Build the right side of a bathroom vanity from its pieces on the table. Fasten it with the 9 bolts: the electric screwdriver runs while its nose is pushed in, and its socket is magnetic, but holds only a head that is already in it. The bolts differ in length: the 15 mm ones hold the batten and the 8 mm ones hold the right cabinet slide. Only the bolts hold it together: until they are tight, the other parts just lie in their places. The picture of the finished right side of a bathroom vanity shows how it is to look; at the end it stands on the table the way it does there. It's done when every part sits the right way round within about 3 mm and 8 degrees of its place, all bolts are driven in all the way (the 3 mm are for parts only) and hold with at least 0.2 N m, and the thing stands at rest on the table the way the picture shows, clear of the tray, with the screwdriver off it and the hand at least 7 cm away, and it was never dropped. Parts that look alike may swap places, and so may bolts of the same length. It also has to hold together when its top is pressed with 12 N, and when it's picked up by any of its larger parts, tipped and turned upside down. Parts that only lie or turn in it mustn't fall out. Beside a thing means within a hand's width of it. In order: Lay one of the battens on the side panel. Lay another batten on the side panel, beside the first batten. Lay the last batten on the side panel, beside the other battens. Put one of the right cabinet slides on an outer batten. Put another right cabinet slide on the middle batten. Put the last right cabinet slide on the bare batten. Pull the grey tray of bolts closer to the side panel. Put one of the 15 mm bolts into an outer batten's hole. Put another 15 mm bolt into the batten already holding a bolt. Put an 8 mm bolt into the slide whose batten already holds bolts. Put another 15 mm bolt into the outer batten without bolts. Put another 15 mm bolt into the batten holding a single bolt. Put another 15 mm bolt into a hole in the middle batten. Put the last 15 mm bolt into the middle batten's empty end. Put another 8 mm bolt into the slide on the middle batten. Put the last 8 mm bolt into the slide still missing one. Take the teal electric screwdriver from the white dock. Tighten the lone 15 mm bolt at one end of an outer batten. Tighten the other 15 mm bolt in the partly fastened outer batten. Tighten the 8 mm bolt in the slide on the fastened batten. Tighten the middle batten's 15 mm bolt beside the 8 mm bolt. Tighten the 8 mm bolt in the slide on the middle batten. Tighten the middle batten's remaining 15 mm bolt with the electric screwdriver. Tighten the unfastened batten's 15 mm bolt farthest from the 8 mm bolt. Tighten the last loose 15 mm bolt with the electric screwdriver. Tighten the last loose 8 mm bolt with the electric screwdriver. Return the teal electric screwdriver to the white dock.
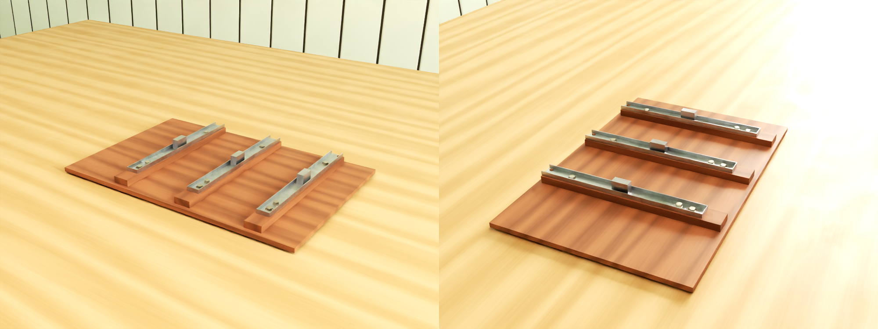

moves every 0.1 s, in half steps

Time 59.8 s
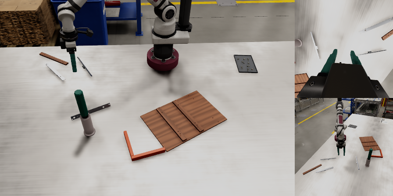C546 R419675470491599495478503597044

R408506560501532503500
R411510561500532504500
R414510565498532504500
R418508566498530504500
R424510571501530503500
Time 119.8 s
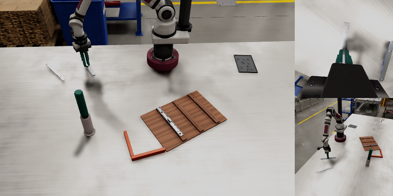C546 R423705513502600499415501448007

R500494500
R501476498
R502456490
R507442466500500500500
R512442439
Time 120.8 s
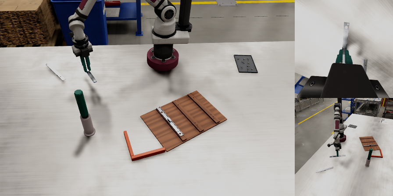C546 R432692483501600501415501448007

R543502403
R550498406498502499500
R560496411
R567496414
R570496417
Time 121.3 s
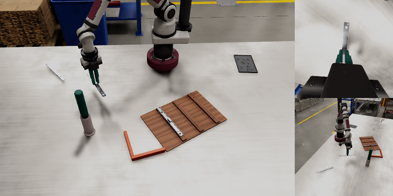C546 R444691462500600501414501448007

R571496420
R572498422
R577500425
R582502429
R587502433
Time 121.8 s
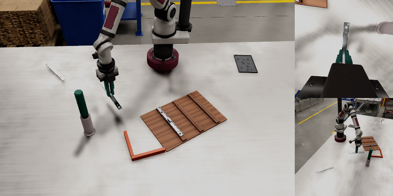C546 R466691441500600501414500448007

R591502438496502498500
R597502445
R602502449
R603502456
R601502464
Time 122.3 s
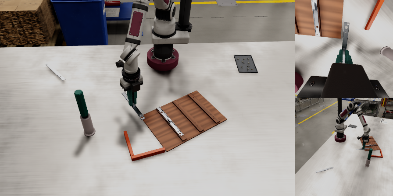C546 R488691429499600500414499449007

R601496470
R601492475
R604494478
R607498486
R607502495
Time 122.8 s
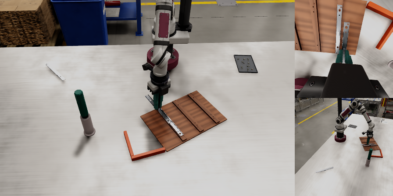C546 R514690423499600499414499449007

R606504503
R604506507
R601510510500502496500
R591522512
R571534512
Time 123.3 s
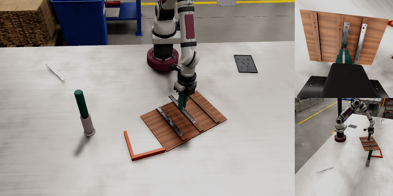C546 R541693425500600499413499450007

R543540506501500498500
R518536504
R506522501
hold
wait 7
R499502502
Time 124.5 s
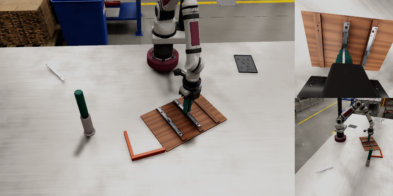C546 R545699425501600499413500450007

R498508504
R496512505
R497512503
R499508502
R499504502
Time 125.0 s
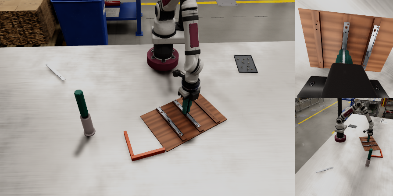C546 R545701426501600499413500450007

R499504502
hold
hold
R499504502500500500500
hold
hold
hold
R499502502
R499500502500500500515
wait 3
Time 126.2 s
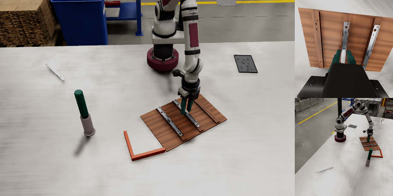C546 R545701426501600499413500450022

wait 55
R500498500
R500480500
R497458501500502500500
R486436498500508500500
R469424497500516500528
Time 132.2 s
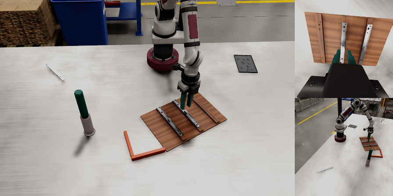C546 R543692426501600499412500453022

R440430497502532501500
R417446500502544501500
R401466506502552501500
R397482511502556501500
R394488516502558501500
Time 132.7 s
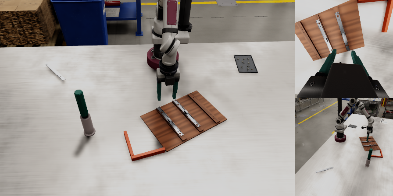C546 R520681427501600499400501493050

R394490521501558503500
R396490528501558503500
R397492535501558503500
R399490540503558503500
R401488541503558503500
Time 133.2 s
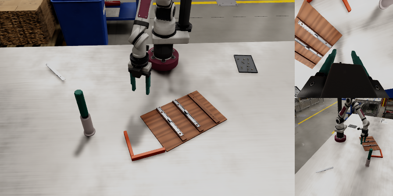C546 R494678435500600499409501542050

R405486541501558503500
R408490544501560503500
R406492544503558503500
R400494543504556502500
R398492542502556501500
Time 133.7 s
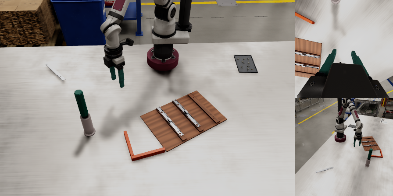C546 R470676446500600500442500581050

R399492540501556503500
R397494539503554503500
R393498538503552503500
R393500538503550503500
R398500538501548503500
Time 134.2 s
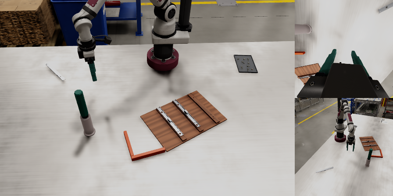C546 R443674456500600501484499599050

R400498538501546503500
R397498539501544503500
R399502540501542503500
R403506540501542503500
R404510543501540503500
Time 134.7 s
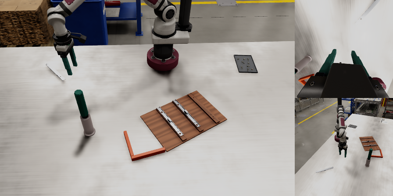C546 R418675466501600502522498597050

R406512548501538503500
R409516556500538504500
R411518563500540504500
R416520570500540504500
R423522575499540502500
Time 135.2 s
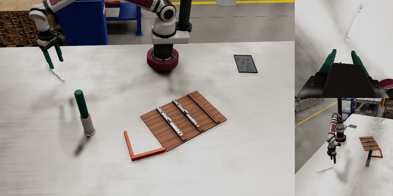C546 R398678480501600502551498586050

R431528576499538502500
R441538574499536502500
R456554564500528504500
R472564549500522504500
R484560530
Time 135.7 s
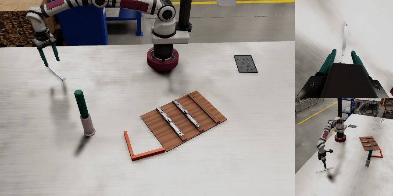C546 R385691498500600501573499568050

R492546514
R496526505500502500500
hold
hold
R500500500
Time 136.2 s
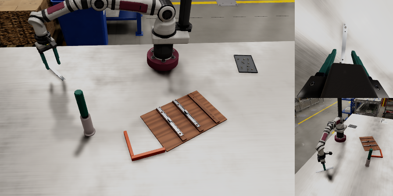C546 R385695499500600501574499567050

hold
hold
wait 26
R503510503
R506526511
R509540515500498500500
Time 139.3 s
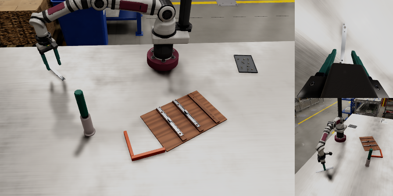C546 R385697499500600501574499567050

R509544510
R509534510
R512518512
R514502513
R515494511
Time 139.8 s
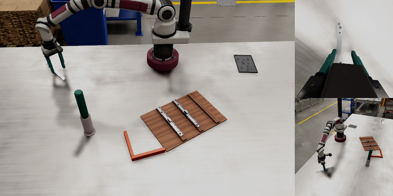C546 R388705503500600501574500568050

R510494507
R505498504
hold
hold
hold
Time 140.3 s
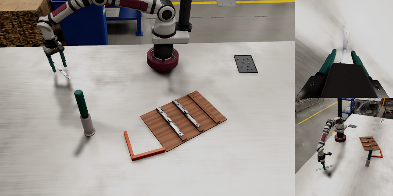C546 R389704504500600501574500568050

hold
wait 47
R502504501
R503510503500500500460
R503508503500500500460
R502504501500500500460
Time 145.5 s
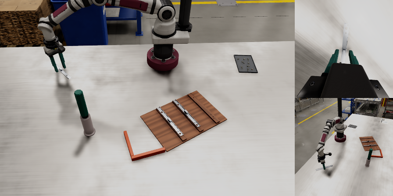C546 R390705504500600501574500568026

R502500501500500500467
hold
hold
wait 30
R501488498
R502470496500498500500
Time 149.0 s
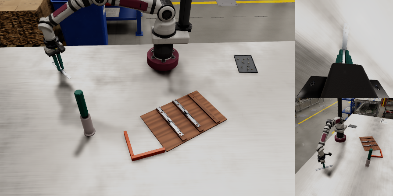C546 R390705504500600501574500568007

R508450482500494500500
R520438461500486500500
R536444439501478498500
R552464427501472498500
R564480421501468498500
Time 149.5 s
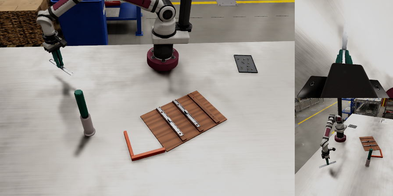C546 R397692493499600501563500578007

R570486422499466497500
R571488420499464497500
R570490417499464497500
R570492417499462497500
R570496422499462497500
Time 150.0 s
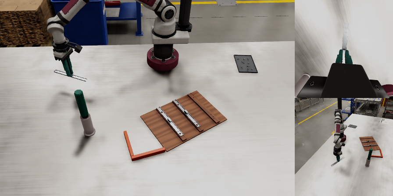C546 R414689472499600501536499593007

R573498425499460497500
R575498426498460499500
R578500423498460499500
R583500421499460497500
R586502425501458498500
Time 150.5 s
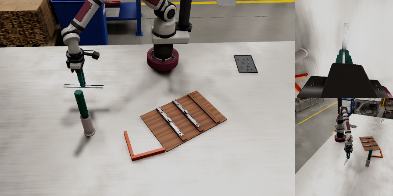C546 R433688453499600501501499600007

R585504433499458497500
R584504439499458497500
R581502440499458497500
R583500443498458499500
R585500446499458497500
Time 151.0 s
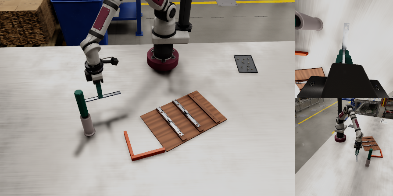C546 R453689438499600501468499595007

R588502450499456497500
R593504449499456497500
R598504456499456497500
R604502463501456498500
R605502470498456499500
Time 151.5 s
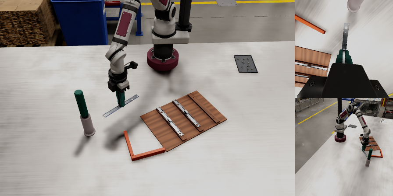C546 R479689425499600500432499573007

R605500477499456497500
R603500485499456497500
R604502492501454498500
R606504497501454498500
R608502498501454498500
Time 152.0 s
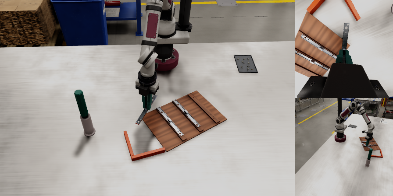C546 R506690421498600500409499541007

R608500502502454496500
R607498506502454496500
R604498511499454497500
R604498518499452497500
R604500527501452498500
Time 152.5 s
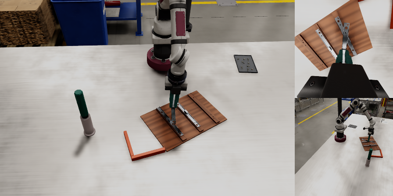C546 R533689424499600499400499501007

R601502534501452498500
R598504541502452496500
R594506544502452496500
R584516542501458498500
R571530536501464498500
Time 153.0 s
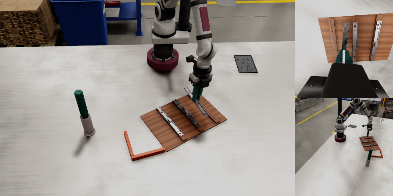C546 R557691433499600499408499461007

R550538526501474498500
R527540514501486498500
R509530504501494498500
R504516502
hold
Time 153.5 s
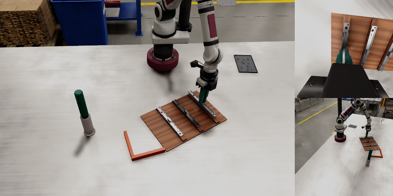C546 R563698437500600500414500449007

R500500500
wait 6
R500502500
R502508501
R503512499
R501510498
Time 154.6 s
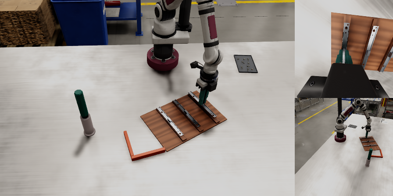C546 R564700437500600500414500449007

R501508498
R500506500
R500504500
hold
hold
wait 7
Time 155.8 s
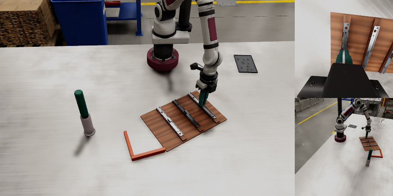C546 R564701437500600499414500449007

R498498499500500500515
hold
hold
hold
hold
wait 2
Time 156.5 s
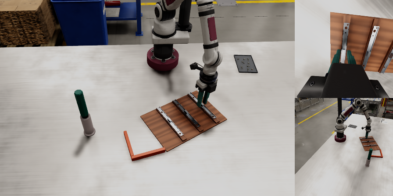C546 R563701437500600499414500449022

hold
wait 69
R500498500
R502486501
R507468503501502498500
R527456514503506497500
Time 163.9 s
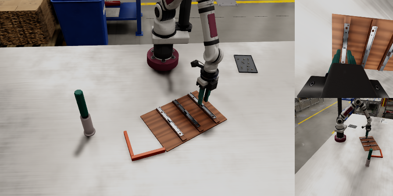C546 R565697437501600500413501450022

R550454526509508495534
R569474537511510494500
R581498545513514495500
R588512552516516494500
R589512560516514494500
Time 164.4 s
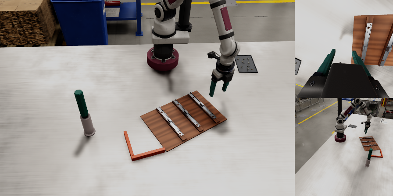C546 R584693448505599509408508461056

R583510563516514494500
R578512565517514497500
R573512567519514497500
R569510572519514497500
R568508574519514497500
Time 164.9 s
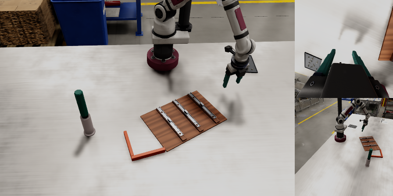C546 R603696465508597522404514474056

R566508578519512497500
R564502581518512499500
R562500587517512501500
R559500590519512502500
R556502591521512503500
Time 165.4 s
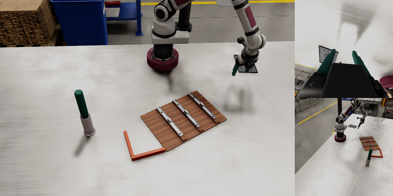C546 R619697486509593535402515486056

R550504594520512504500
R545504597520512504500
R538504596519510506500
R533504593519510506500
R530504594519510506500
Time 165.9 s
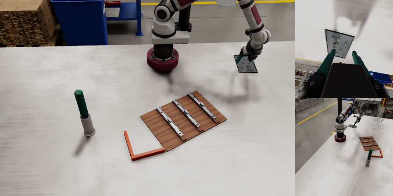C546 R628698508508588547401510497056

R529504596518510508500
R527504597517510510500
R521508595517508510500
R518514582516506507500
R516524566515506507500
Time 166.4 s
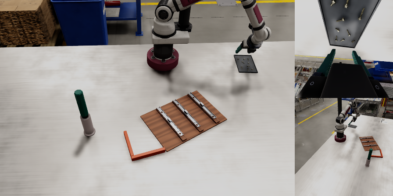C546 R635700533504580560400501505056

R512530542509504504500
R506530520504502502500
R504520506502502501500
R502510501
R500502500
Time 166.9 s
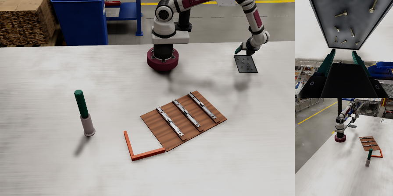C546 R636705538503578562400499507056

hold
hold
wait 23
R500500496
R500500489
R499500482
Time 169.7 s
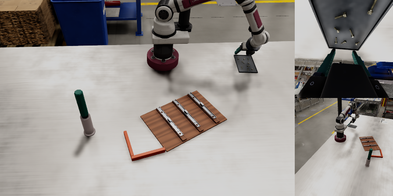C546 R636705537504578562400499507056

R499500478
R500500471
R497504463
R496506461
R496506459
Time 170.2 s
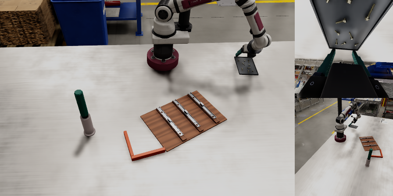C546 R636704530504578563400499507056

R497508462
R496508459
R498508460
R498508460
R498508460
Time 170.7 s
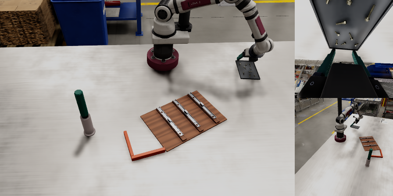C546 R635704522504577563400499507056

R499508458
R499506458
R497506462
R497506463
R495508463
